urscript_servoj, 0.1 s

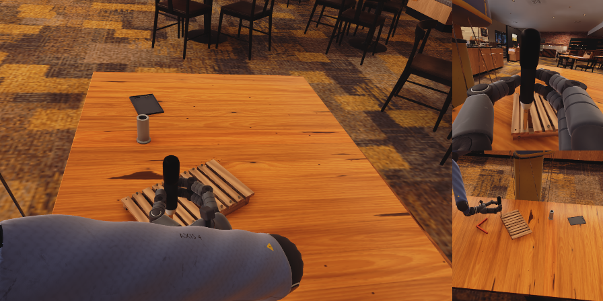R joints 23 69 -54 81 -69 75 78, 505 -444 180, -5 100 1, 100 5 0, 23, tips 0 -23 176, 15 22 178, -15 23 178. Torso joints 866. Base. Camera 274 -962 708, 46 67 -58, 86 -50 10
servoj([0.3935, 1.1990, -0.9477, 1.4050, -1.2101, 1.3108, 1.3620])
rq_move(217)
set_thumb([0.000, -0.023, 0.176])
set_index([0.015, 0.022, 0.178])
set_middle([-0.015, 0.023, 0.178])
set_torso([0.866])
set_base([0.000, 0.000, 0.0000])

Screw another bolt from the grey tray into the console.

servoj([0.4088, 1.1907, -0.9557, 1.3957, -1.2168, 1.3090, 1.3624])
rq_move(241)
set_thumb([0.000, -0.001, 0.167])
set_index([0.015, 0.005, 0.172])
set_middle([-0.015, 0.005, 0.171])
set_base([0.000, 0.000, -0.0002])
